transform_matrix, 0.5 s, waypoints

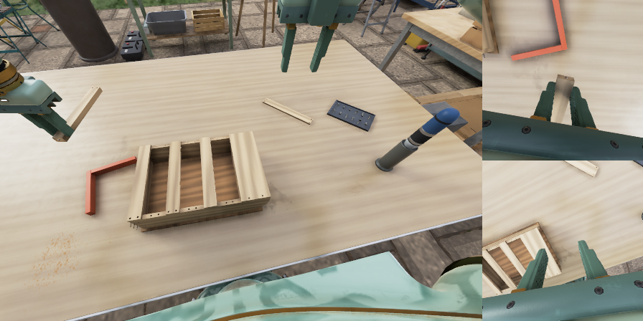R 513 -198 272, 0 0 -100, -20 -98 0, 47. L 578 354 139, 0 1 -100, 21 98 1, 23. Base. Head -12 57. Camera 200 -15 455, 53 -11 -84, -21 -98 0
right matrix: 0.979 -0.202 -0.004 0.513 -0.203 -0.979 -0.004 -0.198 -0.003 0.004 -1.000 0.272; gripper: 0.047
left matrix: -0.977 0.214 0.002 0.578 0.214 0.977 0.011 0.354 0.000 0.011 -1.000 0.139; gripper: 0.023
base: 0.000 0.000 0.000
head: -0.209 0.993

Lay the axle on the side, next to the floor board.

right matrix: 0.730 -0.684 0.003 0.561 -0.684 -0.730 -0.008 -0.098 0.008 0.004 -1.000 0.294
left matrix: -0.824 0.566 0.002 0.554 0.566 0.824 0.001 0.225 -0.001 0.002 -1.000 0.180; gripper: 0.014
